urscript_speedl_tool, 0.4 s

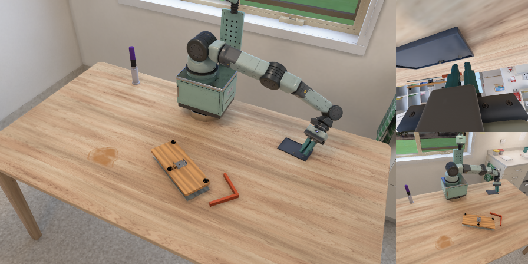R 509 1123 1144, -56 64 -52, 68 0 -73, 12. Camera 1160, 1 66 75, 100 -1 0

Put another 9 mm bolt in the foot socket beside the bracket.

speedl(in_tool([0.013, 0.000, 0.011, 0.05, 0.00, 0.04]), a=5)
rq_move(225)
